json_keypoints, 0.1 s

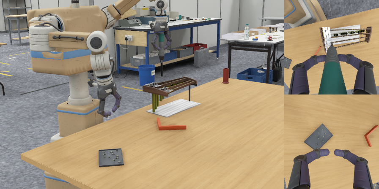R 407 -369 182, -2 30 -95, 23 93 29, 10, tips 0 -13 130, 0 13 131. L 387 217 343, 0 0 -100, 43 90 0, 24, tips 0 21 130, 0 -19 130. Base. Camera 1088 -1554 640, -40 87 -27, 91 41 -3
{"right": {"points": [409.5, -405.6, 296.3, 403.1, -383.4, 177.6, 410.1, -355.2, 186.4], "thumb": [0.0, -13.5, 129.8], "index": [0.0, 13.4, 130.7]}, "left": {"points": [387.2, 217.1, 463.5, 396.1, 236.6, 343.4, 377.5, 197.2, 343.5], "thumb": [0.0, 21.4, 129.9], "index": [0.0, -18.9, 130.2]}, "base": [0.0, 0.0, 0.000]}

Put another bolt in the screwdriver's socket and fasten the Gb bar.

{"right": {"points": [417.9, -417.0, 258.6, 405.4, -409.8, 138.5, 411.7, -380.5, 143.4], "thumb": [0.0, -13.4, 129.6], "index": [0.0, 13.4, 130.6]}, "left": {"points": [387.1, 217.1, 464.2, 392.9, 229.8, 344.1, 380.6, 203.7, 344.3], "thumb": [0.0, 8.2, 122.1], "index": [0.0, 1.8, 118.1]}, "base": [0.0, 0.1, 0.001]}
